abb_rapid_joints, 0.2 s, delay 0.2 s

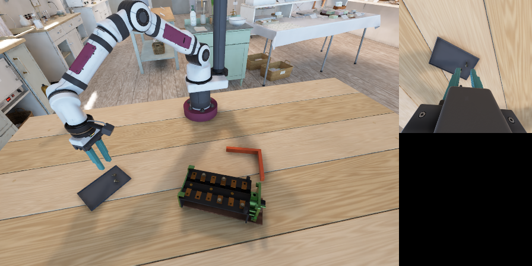R joints 50 51 73 -18 66 48, 326 -380 83, 0 1 -100, -90 44 0, 24. Camera 762 -117 539, -74 10 -66, 17 98 -4
MoveAbsJ [49.6,50.9,72.9,-17.7,66.1,48.2], vmax, fine, tool0;
g_MoveTo 24.3;

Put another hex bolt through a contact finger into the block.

MoveAbsJ [50.0,52.9,74.0,-17.1,62.3,45.9], vmax, fine, tool0;
